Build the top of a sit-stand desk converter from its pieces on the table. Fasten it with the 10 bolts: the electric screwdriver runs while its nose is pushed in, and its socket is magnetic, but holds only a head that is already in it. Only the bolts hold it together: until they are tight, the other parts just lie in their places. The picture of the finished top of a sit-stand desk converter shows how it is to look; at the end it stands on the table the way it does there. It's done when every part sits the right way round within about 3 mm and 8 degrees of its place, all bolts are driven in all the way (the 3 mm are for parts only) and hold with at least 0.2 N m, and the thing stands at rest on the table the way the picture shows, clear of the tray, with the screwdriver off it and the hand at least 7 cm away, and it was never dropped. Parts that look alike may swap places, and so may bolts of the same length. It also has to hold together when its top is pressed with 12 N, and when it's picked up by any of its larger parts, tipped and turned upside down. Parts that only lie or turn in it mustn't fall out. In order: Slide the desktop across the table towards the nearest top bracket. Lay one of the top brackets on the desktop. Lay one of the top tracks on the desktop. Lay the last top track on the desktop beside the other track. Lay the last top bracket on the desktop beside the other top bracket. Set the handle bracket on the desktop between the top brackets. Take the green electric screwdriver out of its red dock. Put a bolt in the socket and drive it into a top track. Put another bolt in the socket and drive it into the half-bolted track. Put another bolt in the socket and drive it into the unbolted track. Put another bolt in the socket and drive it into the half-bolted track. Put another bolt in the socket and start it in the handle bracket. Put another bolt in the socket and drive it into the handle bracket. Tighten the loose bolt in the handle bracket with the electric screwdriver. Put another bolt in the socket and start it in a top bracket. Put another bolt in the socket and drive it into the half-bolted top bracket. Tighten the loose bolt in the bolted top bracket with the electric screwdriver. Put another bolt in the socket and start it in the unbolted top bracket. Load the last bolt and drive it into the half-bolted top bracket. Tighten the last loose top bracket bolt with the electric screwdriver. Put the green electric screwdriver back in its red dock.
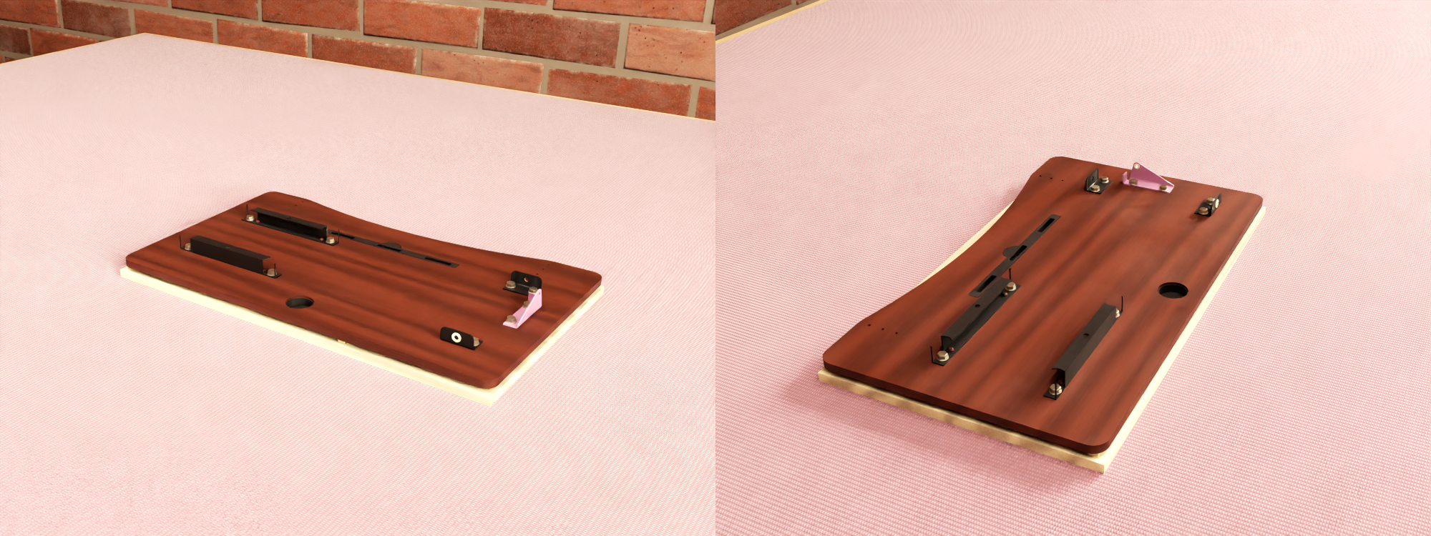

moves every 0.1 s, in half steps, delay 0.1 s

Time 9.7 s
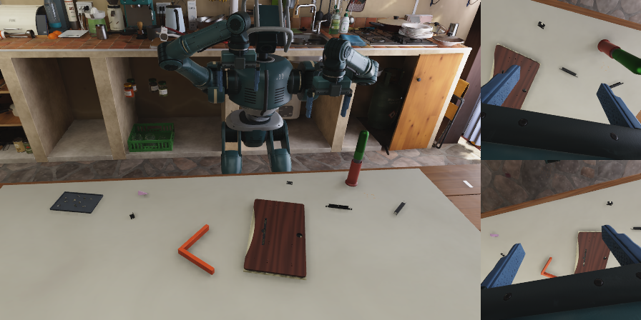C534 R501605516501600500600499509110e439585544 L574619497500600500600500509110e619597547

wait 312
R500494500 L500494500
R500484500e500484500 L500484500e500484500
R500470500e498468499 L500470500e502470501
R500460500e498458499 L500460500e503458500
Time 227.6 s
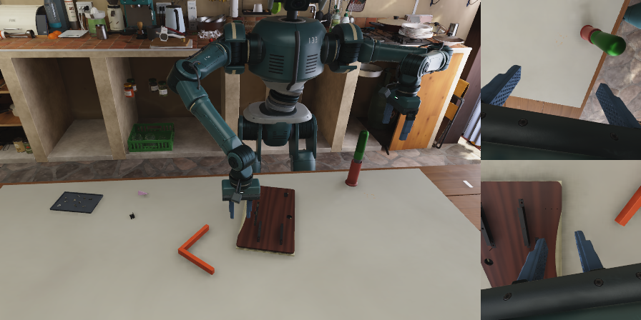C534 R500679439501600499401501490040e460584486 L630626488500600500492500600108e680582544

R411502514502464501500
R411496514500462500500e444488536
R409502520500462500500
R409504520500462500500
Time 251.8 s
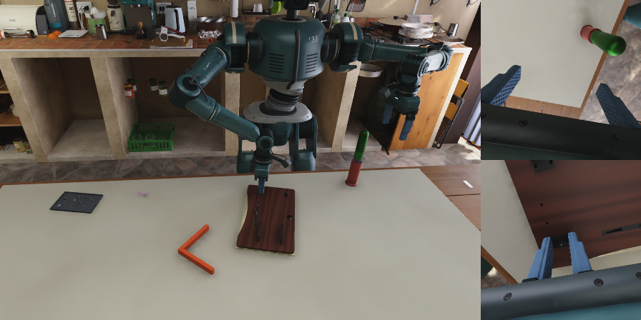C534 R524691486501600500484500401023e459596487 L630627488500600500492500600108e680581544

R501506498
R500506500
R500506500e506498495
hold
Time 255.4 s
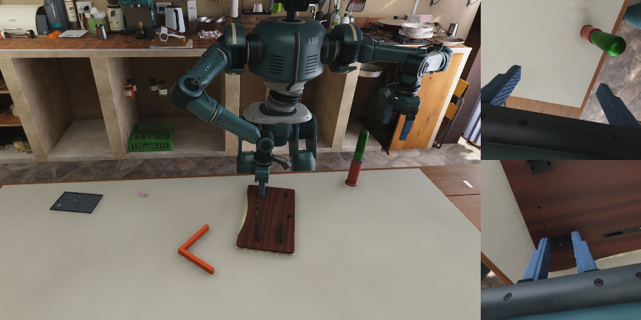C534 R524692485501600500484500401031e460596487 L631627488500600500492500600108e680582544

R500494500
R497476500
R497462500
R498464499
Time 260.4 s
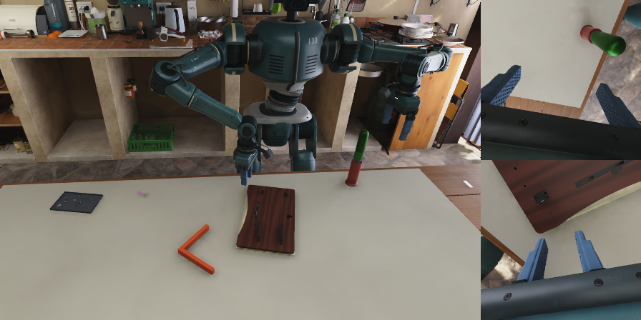C534 R507679486502600499461500408040e441588497 L630627488500600500492500600108e680582544

R407500502502538501500 Le500494500
R412500498502538501500e448490568
R409500496499538502500
R407502502499536502500
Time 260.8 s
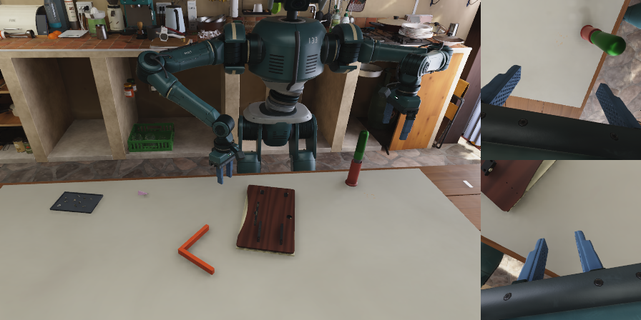C534 R487679486502600499437501422040e428585512 L631626488500600499492501600108e680581544

R410498502500536500500e459502581
R410496502502536501500
R409498503502538501500
R407496502499538502500
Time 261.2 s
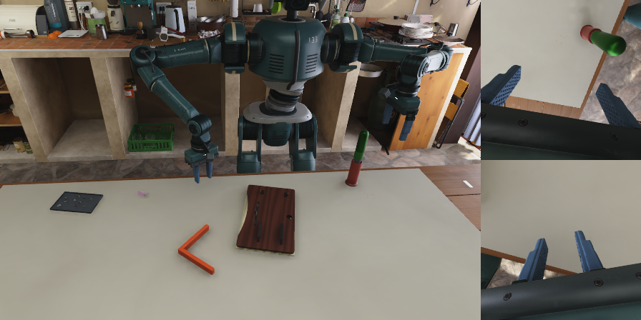C534 R467679486501600499419500442040e419585529 L631627488500600500492500600108e680582544

R409498503500536500500
R411496500500536500500
R412496498500538500500
R411498500502538501500
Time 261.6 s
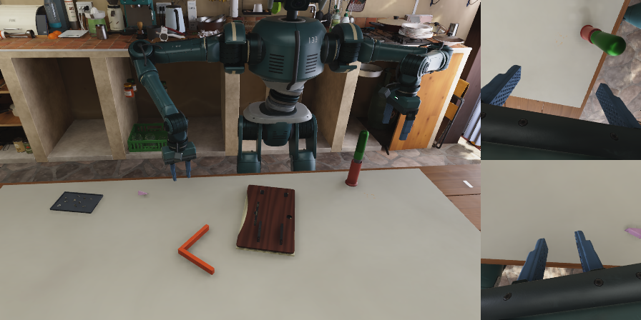C534 R448678486501600499406500466040e415584542 L630627488500600500492500600108e680581544

R408500500500538503500
R407500499499536502500
R411500500500534500500
R421500500500532500500
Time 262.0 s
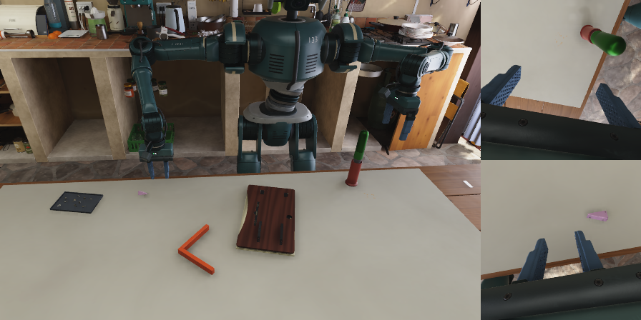C534 R426678487500600499400500497040e414583550 L631627488500600500492500600108e680581544

R438500500499526502500
R457500501499518502500
R474500501500510500500
hold
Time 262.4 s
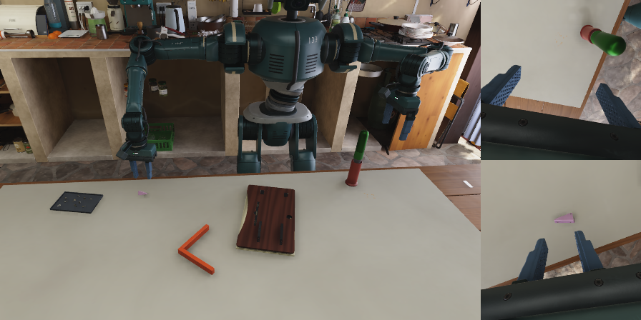C534 R414678487500600499401500513040e414582551 L630627488500600500492500600108e680581544

R497500500502502501500
R500500500
hold
hold
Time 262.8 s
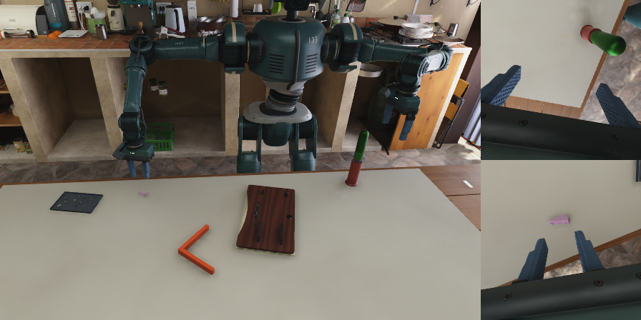C534 R413678487500600499401500516040e414582551 L631627488500600500492500600108e680581544

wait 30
R500500500500500500516
R501512498500504500500
R502530497500508500500
R504544495500512500500
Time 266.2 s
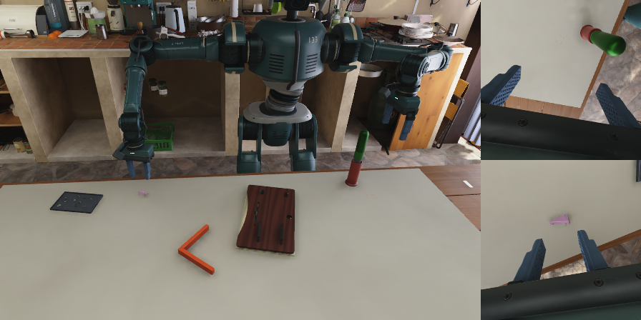C534 R413679487500600499401500517051e414583550 L631627488500600500492500600108e680581544

R502552494498516499500
R499546494498516499500
R497534498499512502500
R498518499
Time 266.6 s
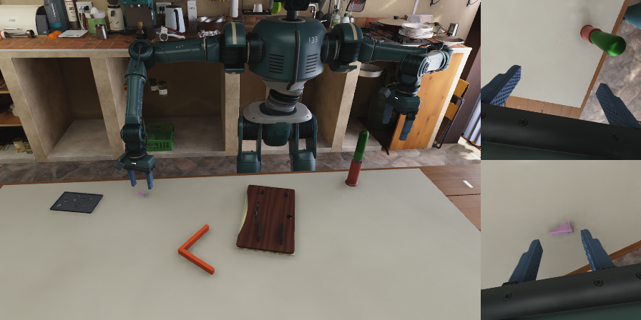C534 R413689485500600499404501528056e415585542 L630627488500600500492500600108e680581544

R499506502500502500500
hold
R500500500
hold
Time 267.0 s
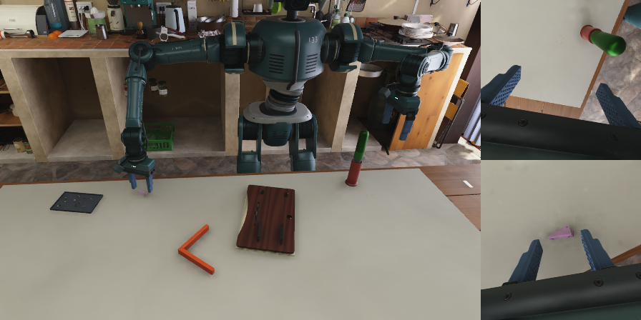C534 R413691486500600499404500529056e415585541 L630627488500600500492500600108e680581544

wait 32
R499502502
R499508502
R499512502
R500512503
R502510501
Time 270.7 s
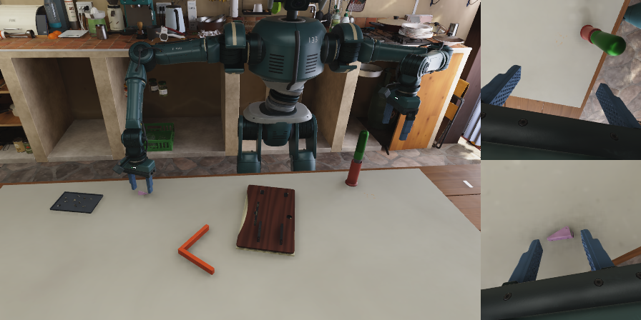C534 R413692486500600499404500529056e416585541 L630627488500600500492500600108e680581544

R500510500
R500510500
R500510500
R498510499
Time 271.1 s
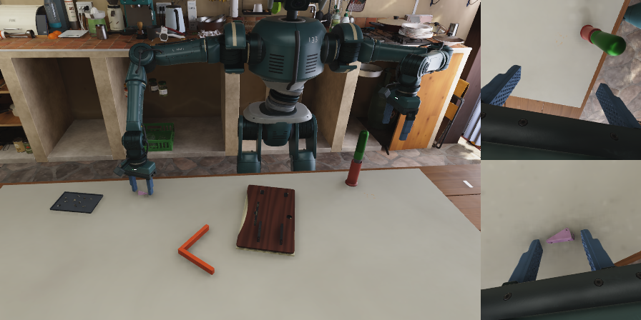C534 R413695486500600499404500529056e416586539 L631627488500600500492500600108e680581544

hold
R499506502
R500506503
R500500500
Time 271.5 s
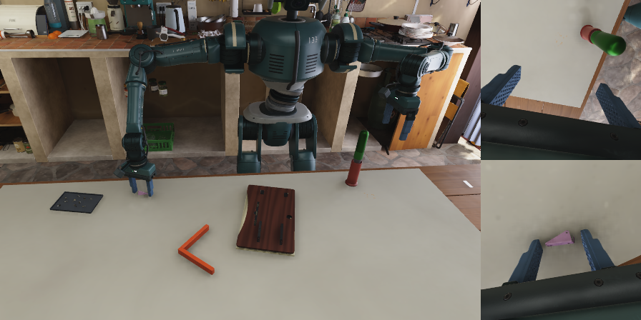C534 R413696486500600499404500529056e416587538 L631627488500600500492500600108e680581544

hold
R500500500
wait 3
R500500500500500500494
R502500501
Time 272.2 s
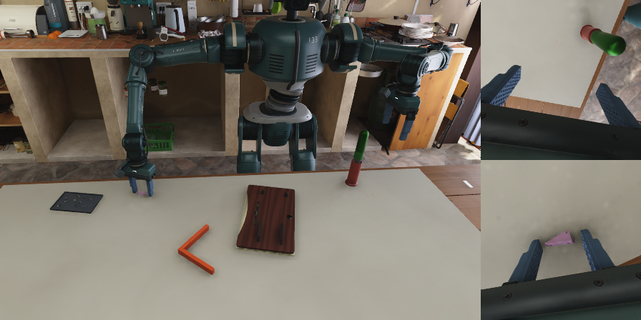C534 R413696486500600499404500529056e416587538 L631627488500600500492500600108e680581544

hold
R500500500500500500494
hold
R500500500500500500494
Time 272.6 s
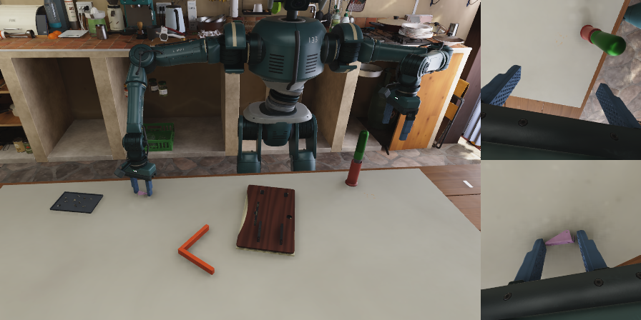C534 R413696486500600499404500529044e416587538 L631627488500600500492500600108e680581544

hold
R500500500500500500494
hold
hold
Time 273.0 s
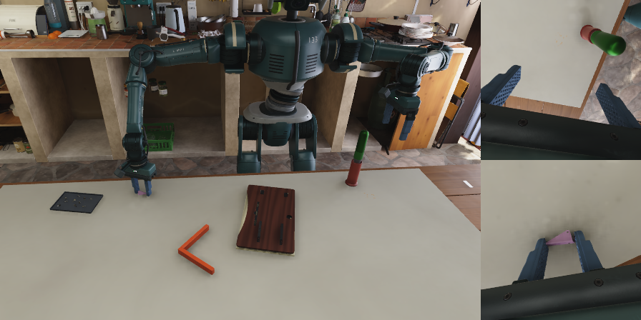C534 R413696486500600499404500529039e416587538 L631627488500600500492500600108e680581544

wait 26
R500494500 L497502498500498503494
R500476500 L485508489501488508500
R501458498 L470516481501478516494
R504444498501498498500 L451526472503464527500
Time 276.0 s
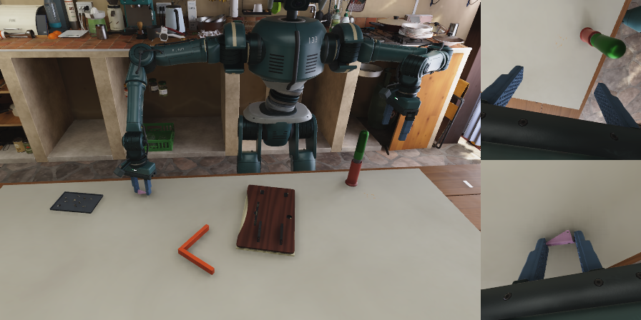C534 R413694486500600499404500529039e416586540 L629628487497600500488500599102e680582543

R518442496501492496500 L437534464506454536494
R549452491499480487500 L433536459511452540500
R578464485500470480500 L433536459515452541494
R597476479500464476500 L432534458518450540500
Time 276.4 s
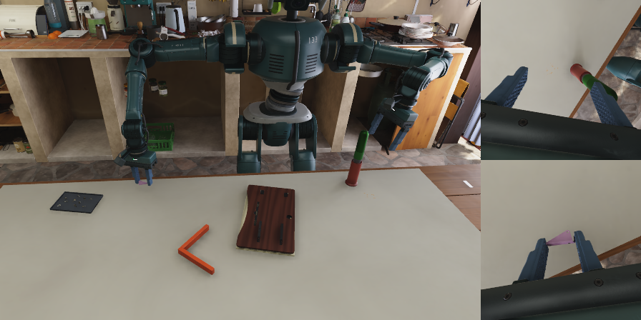C534 R418683485504600499403504522039e415583546 L617634480474597501460489591090e678586538

R604486476497460473500 L430532457521450540494
R605490477496460472500 L431530455525454540500
R606490480494460471500 L431528455527456542494
R608486477491460471500 L430528457530458541500e476534468
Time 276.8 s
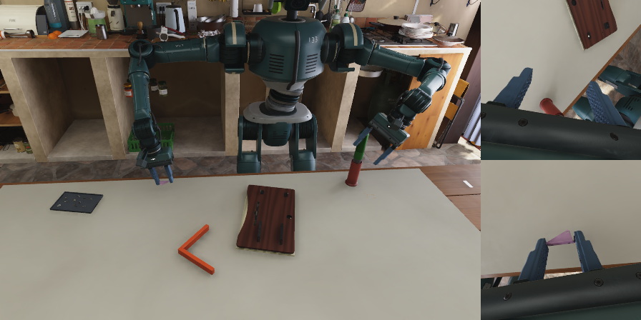C534 R439679480522598501403522494039e415584542 L603641471447585502439460568078e674592532

R608486477488462472500e509504460 L431528460535460540494
R608488477488464472500 L431528455538462540500
R608490477486464472500 L431528455538466540494
R607492479484464471500 L430528457537472537500
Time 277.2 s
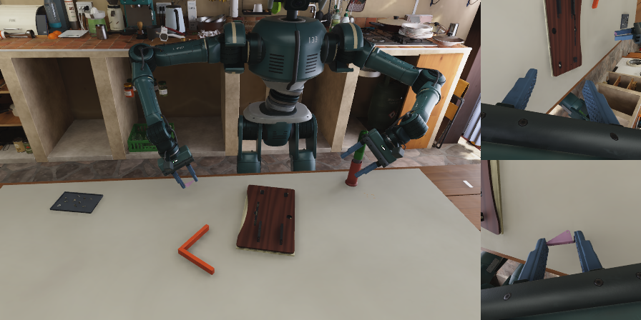C534 R462676475541591503415539465039e418585533 L588647462424565502439429535066e668601524

R607490479481464472500 L431526462532478531494
R608490477479466470500 L438528477520486520500
R610490478479468470500 L444526489510492510494
R607490479477470471500 L449524492
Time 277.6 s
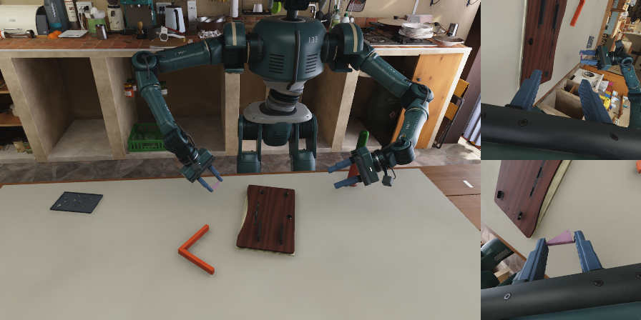C534 R486674470558581505437549439039e422589523 L574654454412547501454412507054e657611518

R605488477474470471500e530526455 L455522494502500501494
R604486476474472471500 L466518495500500500500
R606484476472474470500 L478512496500500500494
R602484478472474470500
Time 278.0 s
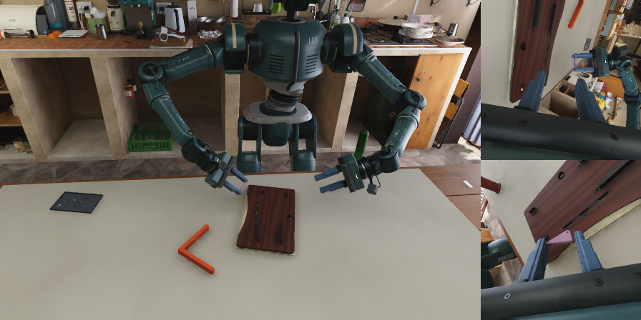C534 R511671465575566506467545417039e431598511 L563659453411545501455411505037e651616514

R601484479469476471500 L497502500498500499494
R601486479467478471500
R602486478467480471500 L500498500500500500494
R604484476468482469500
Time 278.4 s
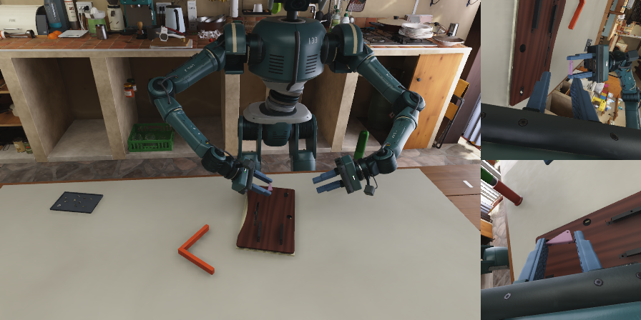C534 R531668461585552507488532406039e438606506 L563659453411545501455411506030e651616514

R598482477468484472500 L500500500500500500494
R584486479470488476500e557540482
R566488484475490480500 L500500500500500500494
R545492488483494485500
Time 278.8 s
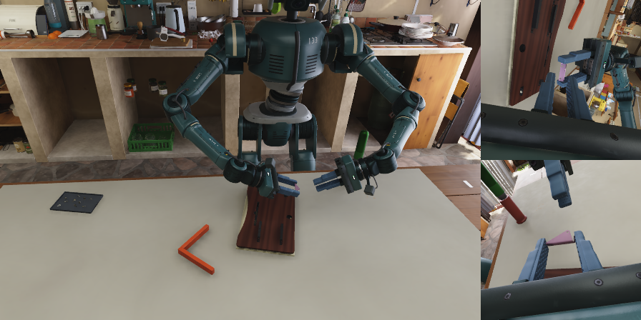C534 R551665456593536508504510401039e451617501 L563659453411545501455411505018e651615514

R527494493490498490500
R512498497
hold
R500500500
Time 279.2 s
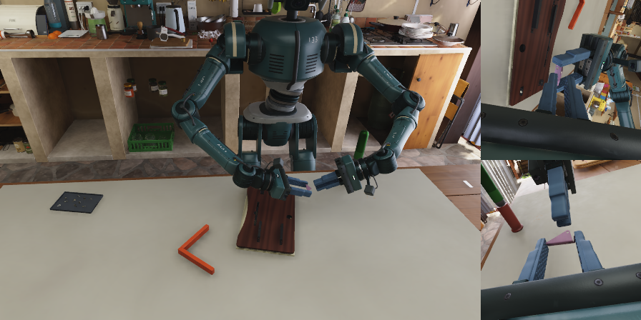C534 R558664454595529507508500400039e456621500 L563659453411545501455411505012e650615514

L500500500500500500503
hold
L500500500500500500495
hold
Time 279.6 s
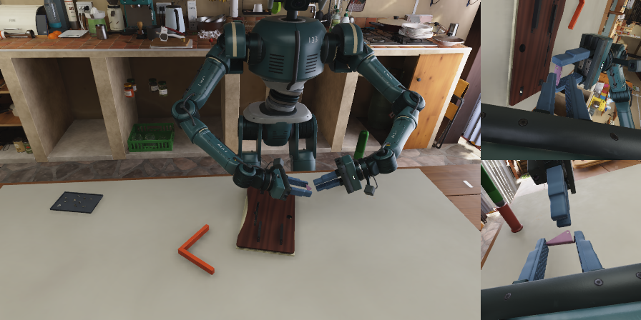C534 R558664454595529507508500400039e456621500 L563659453411545501455411505015e650615514

hold
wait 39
L499500502
L494502501
L492506501
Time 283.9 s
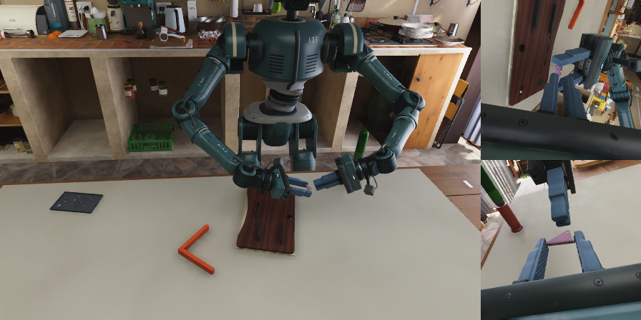C534 R558664454595529507508501400039e456621500 L562659453411545501455411505009e650615514

L492506501
L492506501
L490504500502500501500
L489504502
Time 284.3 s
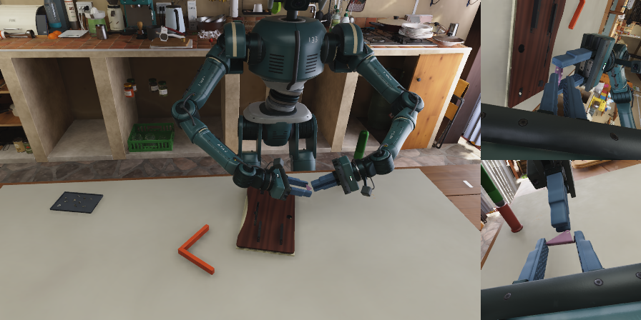C534 R558664454595529507508500400039e456621500 L560660453411545501455411505009e649616513

L492504501
L492506501
L492506501
L490506500
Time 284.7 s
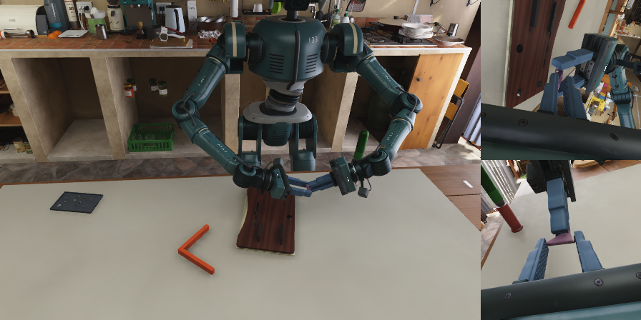C534 R558664454595529507508500400039e456621500 L558661454411545501455411505009e648617513

L491504499
L493504500
L494504501
L494502501
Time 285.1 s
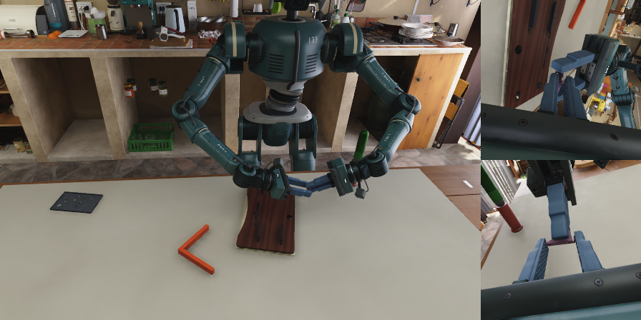C534 R558664454595529507508501400039e456621500 L557662453411545501455411505009e647618512

L494502501
L494502501
R500500500 L500500500
hold
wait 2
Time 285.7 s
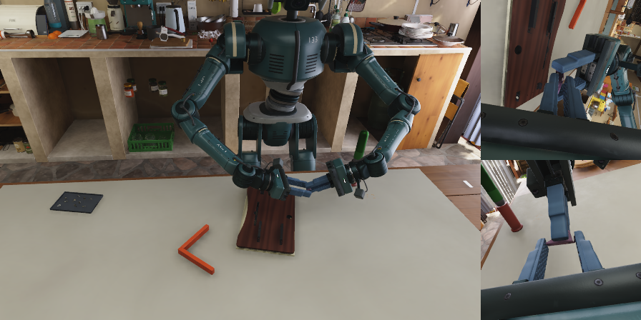C534 R558664454595529507508500400039e456621500 L556662453411545501455411505009e647618512

hold
hold
L500498500500500500497
hold
L500500500500500500497
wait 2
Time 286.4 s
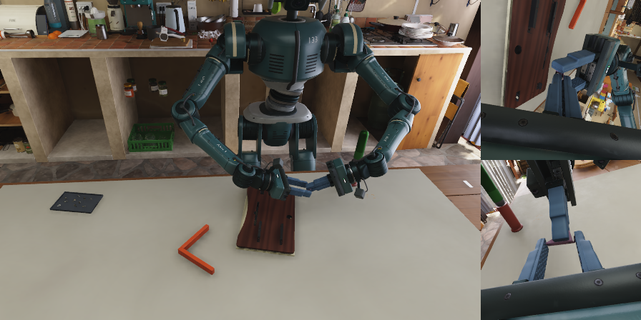C534 R558664454595529507508501400039e456621500 L556662454411545501455411505001e647618512

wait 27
R500500500500500500515
hold
hold
hold
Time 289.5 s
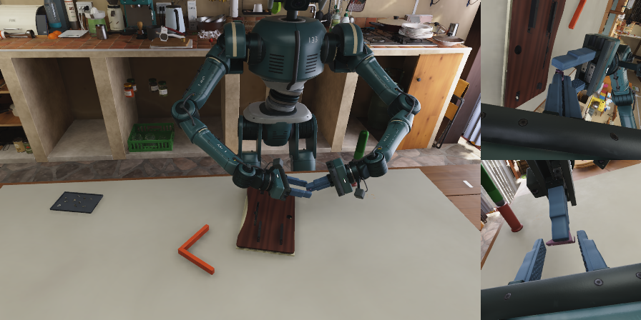C534 R558664454595529507508501400050e456621500 L556662453411545501455411505001e647618512

R491496499
R474492498
R455486497499500502500
R442480498499500504500
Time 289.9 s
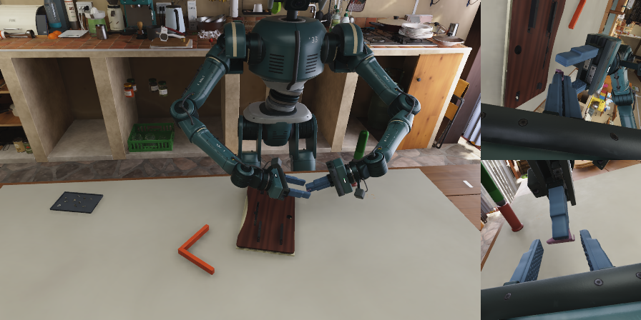C534 R556663454595530507508501400054e455620501 L556662453411545501455411505001e647618512

R433472501498500516500 L498502506494504495500
R425466512497500532500 L491508516483510485500
R418460522496500544500 L486514529470518476500
R412456525498500548500 L482522539459526468500
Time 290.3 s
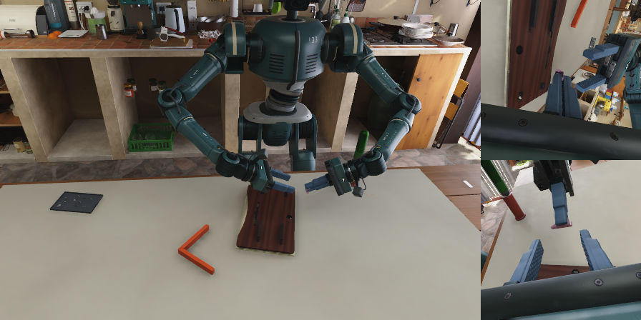C534 R542657455591541507507500400054e443610503 L556663455413549502451413511001e647617512

R410454526496500549500 L480526545454534464500
R411454527496498549500 L478524548455538463500
R413452528496498549500 L476524550458540462500
R412452530496500549500e471434531 L475524548463542463500
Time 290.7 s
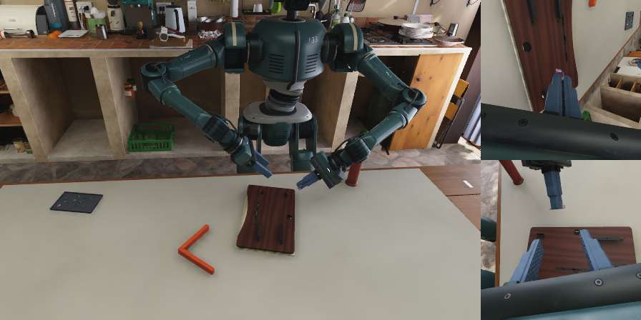C534 R521646461568573505507499400054e429587510 L551668466431572501439441553001e646607506

R409450530496500549500 L475524548465546463500
R407446529498500550500 L475524548468548462500
R407446529498500550500 L476524547471550462500
R407446529496498549500 L478520548475552462500
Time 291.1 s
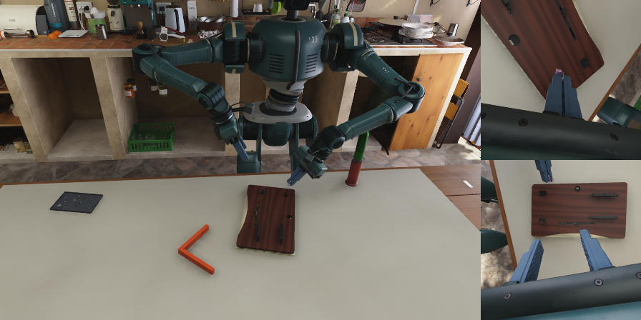C534 R502635468538593502507499400054e424577518 L545674476453588501452474584001e636601498

R416452528497498545500 L479520549480554463500
R430460521498498540500 L479522546484556461500
R449470515499500532500 L478522544487558461500
R465480511499500522500 L477520545491556461500
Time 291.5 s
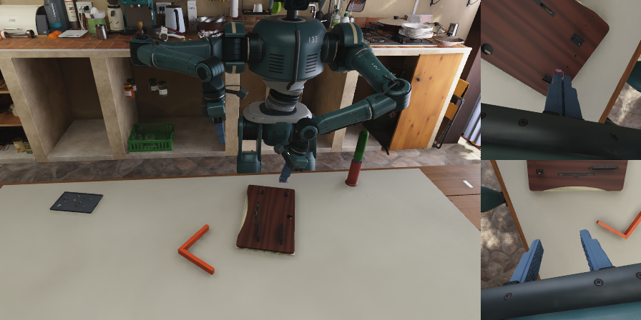C534 R485626473508600499508499400054e423574521 L540678486480598500486497599001e618597492

R480490508501500513500 L483522537495546469500
L488530526498530482500
L496532512500514490500
R500500500 L500524503
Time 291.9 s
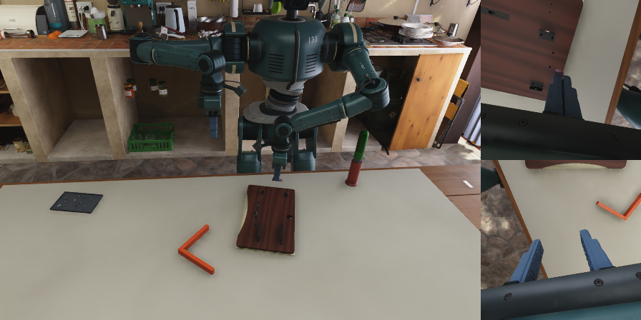C534 R481624474501600499507499400054e422574522 L537683492499600500514500599001e606597491

L500512500
R500500500
hold
hold
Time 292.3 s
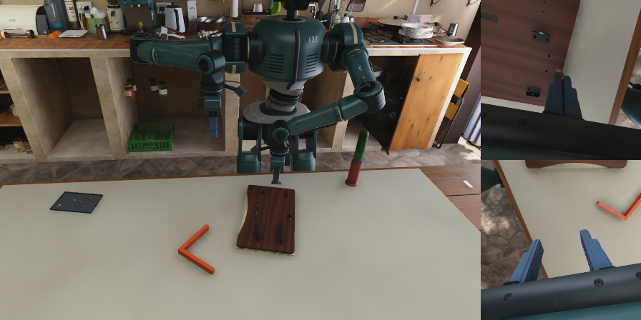C534 R481624474500600500507499400054e422574522 L537686493501600500516500599001e604599491

hold
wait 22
L497502498
L494502495
L490504493
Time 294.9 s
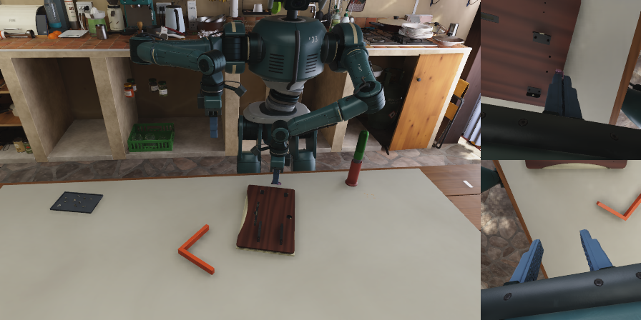C534 R482624474501600500507500400054e422574521 L537686493500600500516500599001e604599491

L490504493
L492504494
L492504494
L492506494
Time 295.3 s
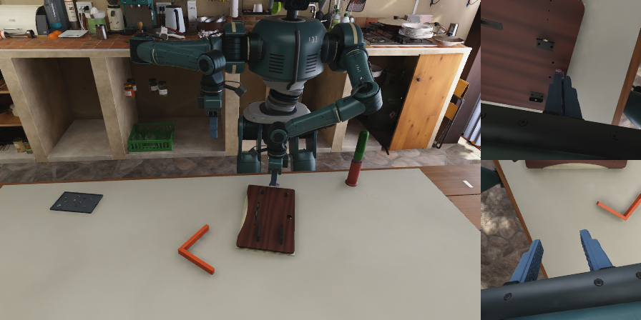C534 R482624474501600500507500400054e422574521 L535687491500600500516500599001e602600491

L494506495
L496506495
L496506495
L497508498
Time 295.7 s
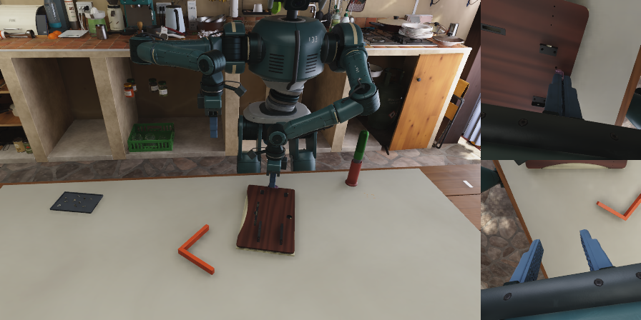C534 R482624474501600500507500400054e422574521 L534689490500600500516500599001e601601492

L498510499
L498510499
L498508499
L500508500
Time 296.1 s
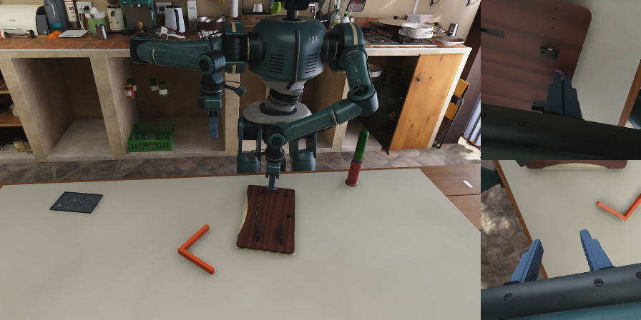C534 R482624474501600500507500400054e422574521 L533690490500600500516500599001e600602492

L500506500
L498506499
L498506499
L500506500
